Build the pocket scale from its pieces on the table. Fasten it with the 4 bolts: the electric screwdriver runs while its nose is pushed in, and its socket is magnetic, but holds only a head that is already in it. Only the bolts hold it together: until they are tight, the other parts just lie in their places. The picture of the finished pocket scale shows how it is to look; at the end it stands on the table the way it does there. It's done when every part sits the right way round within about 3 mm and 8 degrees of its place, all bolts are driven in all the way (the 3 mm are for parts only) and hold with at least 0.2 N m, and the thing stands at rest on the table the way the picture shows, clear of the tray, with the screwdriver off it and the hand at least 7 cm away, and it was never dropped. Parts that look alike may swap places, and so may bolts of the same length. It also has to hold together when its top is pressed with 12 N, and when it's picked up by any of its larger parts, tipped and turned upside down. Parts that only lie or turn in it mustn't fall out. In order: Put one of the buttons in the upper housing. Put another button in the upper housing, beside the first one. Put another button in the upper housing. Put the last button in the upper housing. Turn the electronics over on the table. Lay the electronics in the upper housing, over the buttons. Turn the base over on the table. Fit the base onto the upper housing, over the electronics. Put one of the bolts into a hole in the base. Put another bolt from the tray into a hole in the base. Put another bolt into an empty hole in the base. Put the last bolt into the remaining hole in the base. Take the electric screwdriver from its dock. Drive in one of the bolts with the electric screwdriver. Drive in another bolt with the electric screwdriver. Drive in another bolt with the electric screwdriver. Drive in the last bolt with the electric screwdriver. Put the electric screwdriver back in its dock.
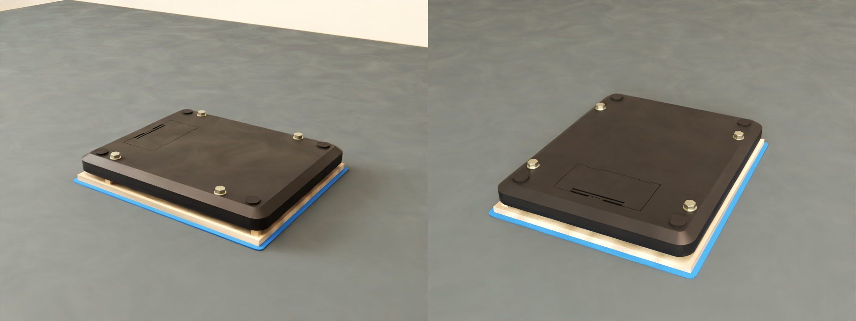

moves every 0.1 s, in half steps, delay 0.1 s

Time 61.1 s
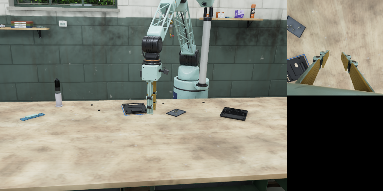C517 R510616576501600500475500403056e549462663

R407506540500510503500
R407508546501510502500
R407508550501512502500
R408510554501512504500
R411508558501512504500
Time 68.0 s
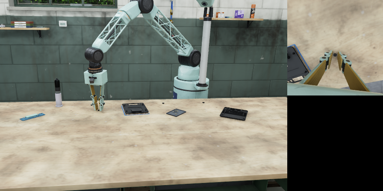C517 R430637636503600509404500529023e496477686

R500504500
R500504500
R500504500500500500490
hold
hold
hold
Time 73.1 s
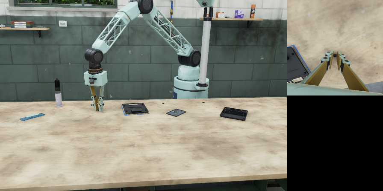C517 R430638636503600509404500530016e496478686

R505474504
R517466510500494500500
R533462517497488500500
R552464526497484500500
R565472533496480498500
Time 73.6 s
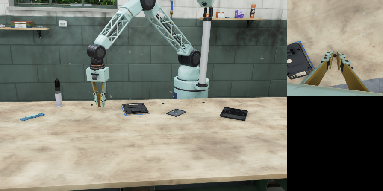C517 R434631638502600508403500524016e500471689

R575480539496476498500
R581484547496474498500
R583490547496472498500
R581496547496472498500
R578502544498476497500
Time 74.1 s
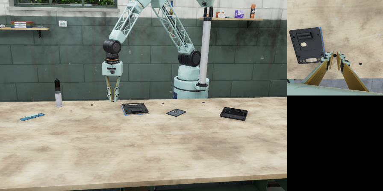C517 R454626649499600503400499501016e514454698

R573508540498478497500
R559514531499482496500
R542516523499488496500
R522516513500492497500
R510512507
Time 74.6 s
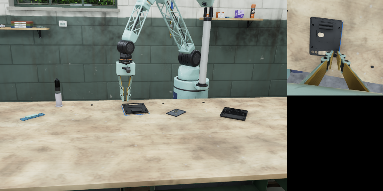C517 R472629659499600500402499482016e522446703

R503510500
hold
R500500500500500497500
hold
hold
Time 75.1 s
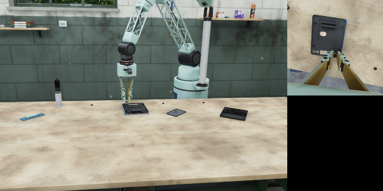C517 R473631659500600500402500480016e521447702

hold
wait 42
R500504500
R502508499
R502514499
R503514500
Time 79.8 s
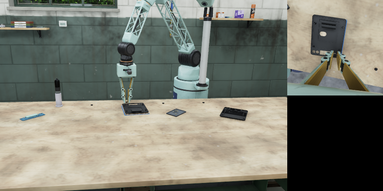C517 R473632659500600500402500480016e520448702

R501514502
R501512502
R500510500
R500506500
hold
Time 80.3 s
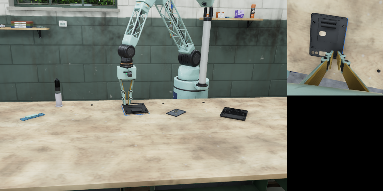C517 R474635659500600500402500480016e518450700

R500504500
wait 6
R500504500500500500504
hold
hold
hold
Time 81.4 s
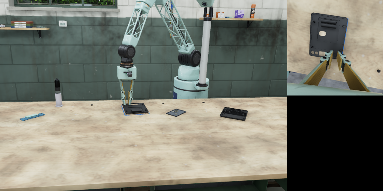C517 R474635659500600500402500480020e518450700

R500502500
R500498500
R500494500
R500484500
R500474500
R500470500
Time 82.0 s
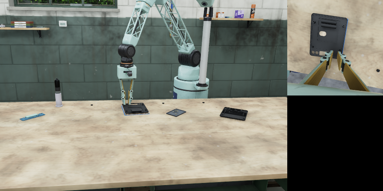C517 R474634659500600500402500480020e519449701

R500472500
R500478500
R500486500
R500494500
hold
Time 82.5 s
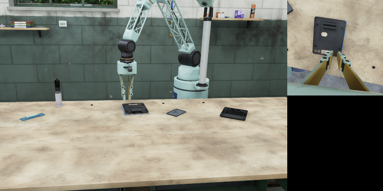C517 R474627659500600500402500480020e523445704

hold
hold
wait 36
R492498499
R482496499500502500536
R464494502500506500500
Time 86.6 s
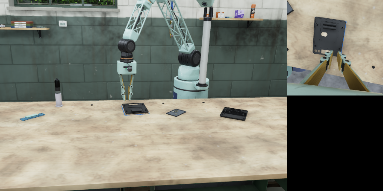C517 R473627659500600500402500480020e523445704

R448492504500508500500
R427492503500510500500
R413492501500512500500
R404494502500512503500
R402498506500512503500
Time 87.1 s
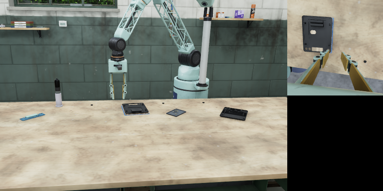C517 R457624660501600500401501489056e515449706

R400504508500512503500
R400508508500514503500
R405510507501514504500
R409512506501512504500
R420514503499510506500
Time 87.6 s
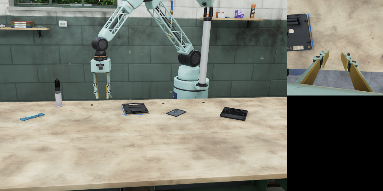C517 R430625662502600500400502501056e500459708

R432516503499508506500
R451514502499506506500
R468510501500504503500
R486504501500502503500
hold
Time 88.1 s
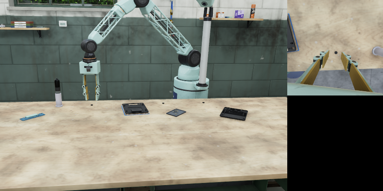C517 R414628663502600500400502508056e490468708

hold
hold
hold
hold
hold
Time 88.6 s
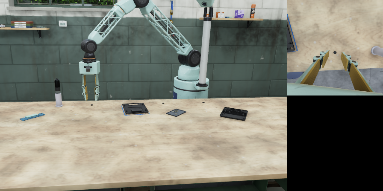C517 R413628663500600500400500508056e490468708

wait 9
R500500500500500500468
R500504500503500500500
R500508500
R500514497506500501500
R500520497508500501500
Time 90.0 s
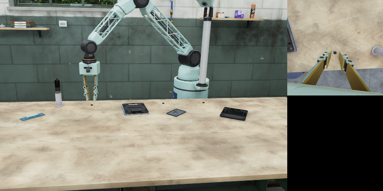C517 R413630663500600501400500508028e490468707

R502526493510500500500
R500526497510498500500
R500522497507498500500
R499518498504500499500
R499516498
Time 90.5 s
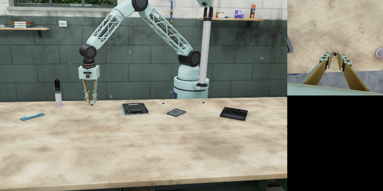C517 R413636661500600509400500508024e488474702

R500514500
R501508502
R501504502
R500502500
hold
R500502500501500502489
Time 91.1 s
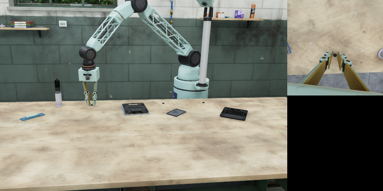C517 R413638661501600509400500508024e486476701

hold
hold
hold
hold
hold
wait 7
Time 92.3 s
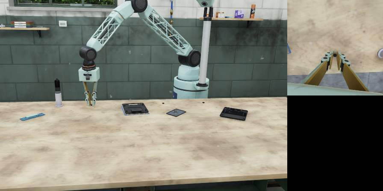C517 R413638662500600510400499508016e487476701

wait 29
R500500500
R500494500
R502488499
R506478498499498498500
R516472498
R536466498499496498500
R556466498499492498500
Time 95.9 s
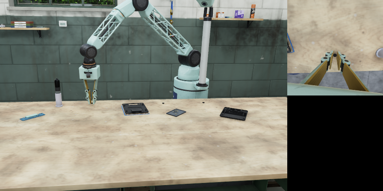C517 R415634661500600509400500507016e489473702

R579472498497488500500
R593480497496488498500
R600486497495486496500
R603492497495486494500
R604498499495486494500
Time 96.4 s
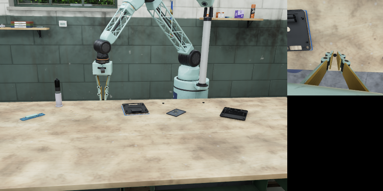C517 R436627660497600505400498496016e504458704

R602502498496486495500
R594508499496486495500
R583514497496488495500
R564518499496492495500
R544520499498494494500
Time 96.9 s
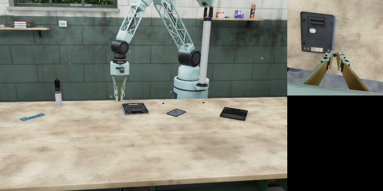C517 R463629660498600501402498483016e517449704

R524518499
R509514498
R502508499499500498500
hold
hold
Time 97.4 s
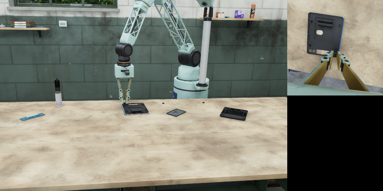C517 R469633659500600500402500480016e518450702

hold
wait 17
R500502500
R500504500
R499506498
R499508498
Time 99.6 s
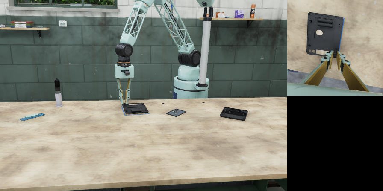C517 R469633659500600500402500480016e517450702

R502508499
R500506500
R500504500
hold
R500502500
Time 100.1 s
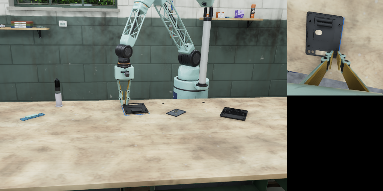C517 R469635659500600500402500480016e516451701

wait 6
R500502500500500500515
R500502500500500500504
hold
hold
R500502500
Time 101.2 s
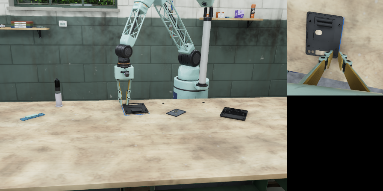C517 R469635659500600500402500480019e516451701

R500498500
R500492500
R500480497
R500472497
R500470500
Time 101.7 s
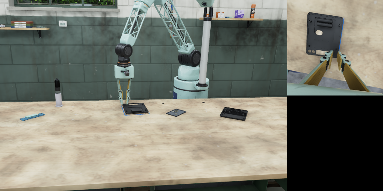C517 R469633659500600500402500480020e517450702

R500474500
R500480500
R499486498
hold
R500498500
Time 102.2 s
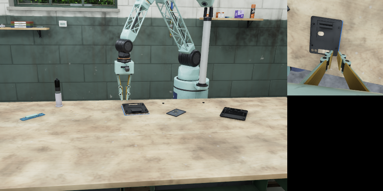C517 R469626659500600500402500480020e521446705

hold
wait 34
B500500501
B502500504
B505500509
B508500515
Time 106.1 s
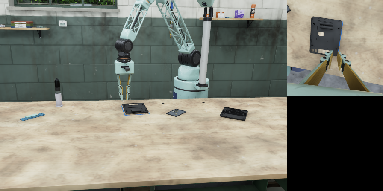C517 R470626658500600500402500480020e521446704

B511500521
B513500526
B516499530
B520498535
B523498540
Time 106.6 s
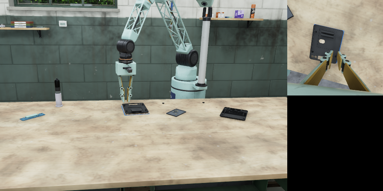C517 R473626647500600500404500472020e521446697

B527497545
B530496549
B534494553
B538491558
B541489561
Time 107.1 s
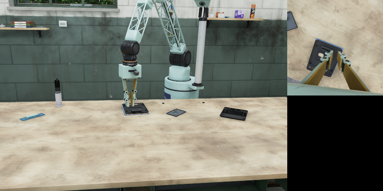C517 R482626625500600500411500455020e519446683

B544486564
B548482568
B551478571
B553473573
B554469575
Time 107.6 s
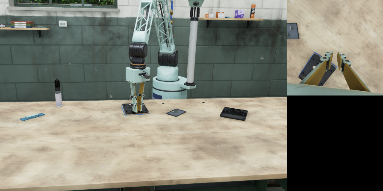C517 R494626602499600500425500434020e517446667

B555465577
B555460580
B554455581
R500500500498500498500 B552450582
B550446583
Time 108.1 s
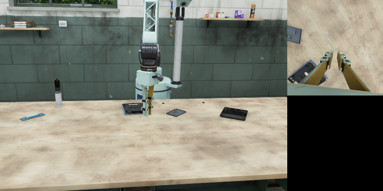C517 R509626588499600500448500415020e511446656

B548443583
B544440583
B539438582
B534437581
B529436580
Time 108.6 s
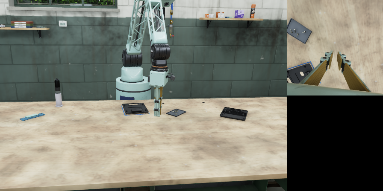C517 R523626589499600500477500403020e504446655

B525436579
B521438578
B515440575
B510442573
B508445570
